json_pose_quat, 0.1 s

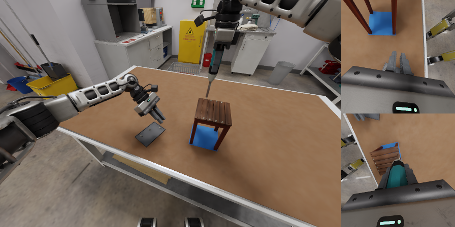R 558 -168 358, 0 -1 -100, 96 -27 0, 34. L 483 42 142, -26 -60 -75, -88 47 -8, 11. Base. Head 0 44. Camera 122 0 530, 72 0 -70, 0 -100 0
{"right": {"position": [0.558, -0.168, 0.358], "rotation": [0.003, 0.798, 0.603, -0.002], "gripper": 0.034}, "left": {"position": [0.483, 0.042, 0.142], "rotation": [0.281, 0.469, -0.811, 0.209], "gripper": 0.011}, "base": [0.000, 0.000, 0.000], "head": [-0.001, 0.770]}

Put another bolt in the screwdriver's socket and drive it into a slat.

{"right": {"position": [0.557, -0.168, 0.360], "gripper": 0.001}, "left": {"position": [0.485, 0.071, 0.121], "rotation": [0.217, 0.465, -0.842, 0.162], "gripper": 0.008}}
